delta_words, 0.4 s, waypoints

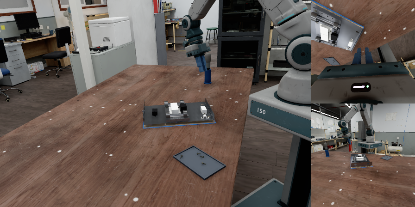R 202 314 1089, 20 94 -28, 83 -1 55, 12. Base. Camera 497, -3 40 92, 100 7 0

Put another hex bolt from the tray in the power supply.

R left 54 down 37 near 131 tipnear 10 ccw 8 tipright 8 B500500500
